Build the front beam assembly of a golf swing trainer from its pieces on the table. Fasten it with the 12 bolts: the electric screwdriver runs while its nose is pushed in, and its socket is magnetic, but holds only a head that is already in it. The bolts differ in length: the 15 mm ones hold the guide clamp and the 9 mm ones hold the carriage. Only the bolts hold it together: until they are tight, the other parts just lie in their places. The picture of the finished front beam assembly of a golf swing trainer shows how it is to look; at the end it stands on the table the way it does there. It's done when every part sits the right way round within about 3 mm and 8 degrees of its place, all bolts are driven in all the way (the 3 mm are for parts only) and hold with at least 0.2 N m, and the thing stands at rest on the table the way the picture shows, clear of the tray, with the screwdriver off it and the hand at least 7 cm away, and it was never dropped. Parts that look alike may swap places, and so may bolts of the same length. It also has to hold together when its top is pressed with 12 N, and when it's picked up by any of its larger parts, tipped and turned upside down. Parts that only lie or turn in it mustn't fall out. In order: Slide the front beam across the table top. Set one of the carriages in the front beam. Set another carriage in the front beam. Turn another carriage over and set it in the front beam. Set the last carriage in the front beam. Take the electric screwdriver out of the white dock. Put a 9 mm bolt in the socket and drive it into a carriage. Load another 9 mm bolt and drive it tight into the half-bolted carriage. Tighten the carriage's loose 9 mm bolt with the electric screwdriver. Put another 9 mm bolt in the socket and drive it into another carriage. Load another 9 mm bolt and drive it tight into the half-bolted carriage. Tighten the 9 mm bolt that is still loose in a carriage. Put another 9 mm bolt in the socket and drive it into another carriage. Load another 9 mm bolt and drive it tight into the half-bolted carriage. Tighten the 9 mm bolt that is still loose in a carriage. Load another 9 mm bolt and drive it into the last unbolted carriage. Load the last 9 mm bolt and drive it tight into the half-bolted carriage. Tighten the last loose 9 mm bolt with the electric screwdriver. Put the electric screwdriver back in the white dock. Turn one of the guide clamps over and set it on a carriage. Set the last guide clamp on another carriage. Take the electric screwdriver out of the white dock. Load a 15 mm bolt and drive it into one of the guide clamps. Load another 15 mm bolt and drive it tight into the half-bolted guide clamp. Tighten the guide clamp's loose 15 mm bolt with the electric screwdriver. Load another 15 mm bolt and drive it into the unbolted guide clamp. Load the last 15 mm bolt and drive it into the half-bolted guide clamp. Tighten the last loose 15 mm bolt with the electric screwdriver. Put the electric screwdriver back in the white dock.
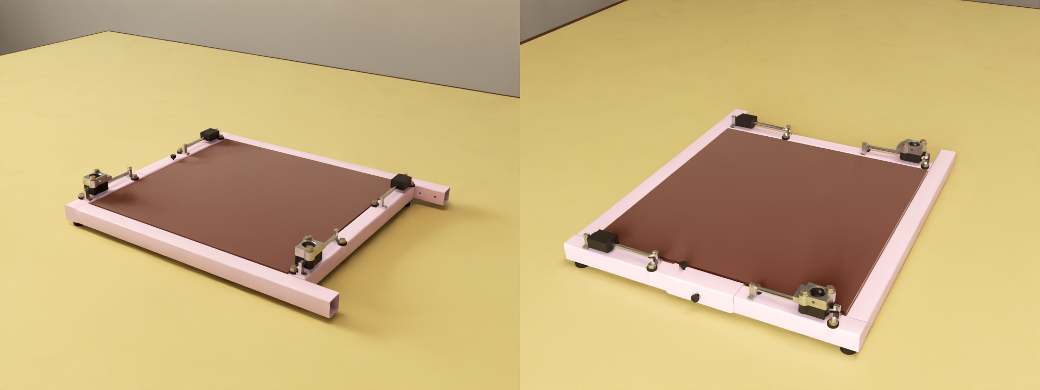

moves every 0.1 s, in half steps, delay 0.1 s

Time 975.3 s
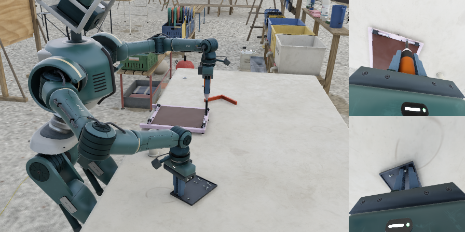C523 R507680501500600500434500575011e452604452 L539638636500600500488500401030e481593682

R510488503
R511494506
R511500506
R507506504
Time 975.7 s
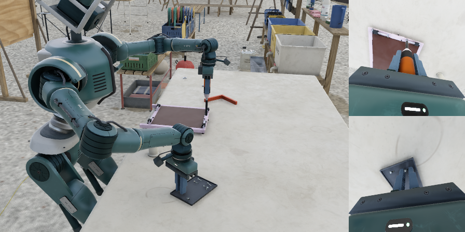C523 R509679502500600500434500575011e454604453 L539638636500600500488500401030e481592682

R504510500
R502510501
R500506500
hold
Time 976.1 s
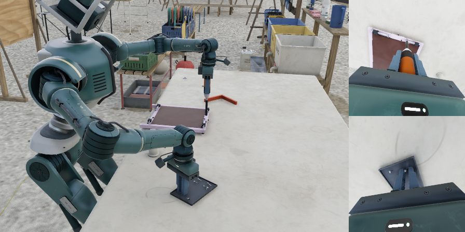C523 R509680502500600500434500575011e455604454 L539638636500600500488500401030e481592682

hold
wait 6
R500500500500500500514
R500500500500500500506
hold
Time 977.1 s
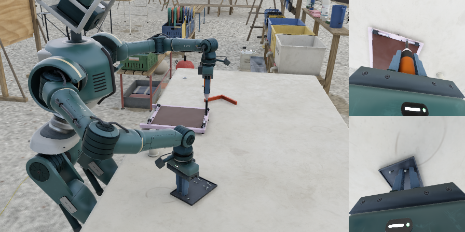C523 R509681502500600500434500575017e454604454 L539638636500600500488500401030e481592682

hold
R500498500
R500494500500502500500
R497488501500510500500
R497484501500522500500
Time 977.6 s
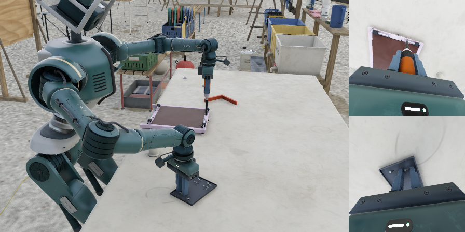C523 R509679502500600500438500579017e454604454 L539638636500600500488500401030e481592682

R497484501500538500500
R495486502500556500500
R492490502500568500492
R490492501500574500500
